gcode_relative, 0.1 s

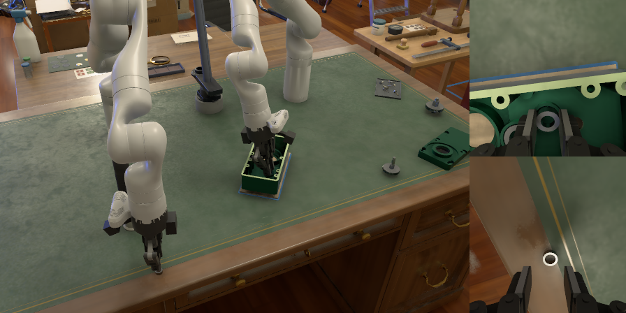R 654 -379 61, 0 0 -100, -94 34 0, 31. L 453 5 53, 14 17 -98, 69 -72 -3, 21. Camera 1319 -482 829, -73 32 -60, 40 91 0

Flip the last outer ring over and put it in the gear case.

T2 G91 G1 X-0.6 Y-0.9 Z-0.8 A0.2 B0.0 C0.5 S0.2
